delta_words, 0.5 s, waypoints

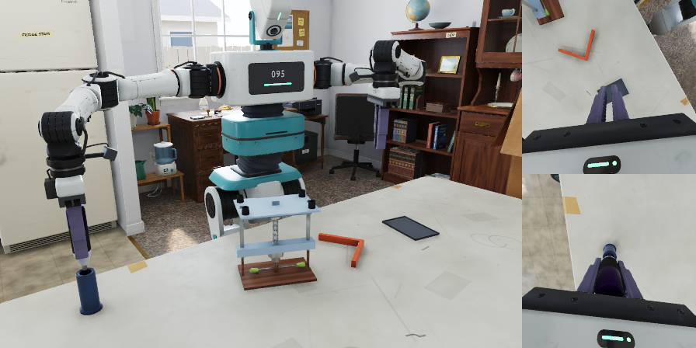R -390 392 765, 0 100 1, 44 1 -90, 37. L 342 264 1140, 0 100 0, -7 0 100, 12. Base. Camera 542, -1 29 96, 100 2 0

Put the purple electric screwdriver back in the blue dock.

R left 1 down 26 tipaway 0 close 10 L right 0 B500500500
